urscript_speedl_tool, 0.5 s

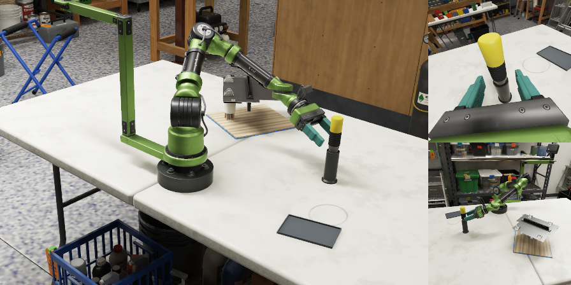R 361 723 1577, 58 41 -71, -77 -1 -64, 64. Camera 1618, 1 43 90, 100 -3 0

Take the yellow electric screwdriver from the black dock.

speedl(in_tool([0.018, 0.000, 0.050, -0.01, 0.00, 0.00]), a=5)
rq_move(81)
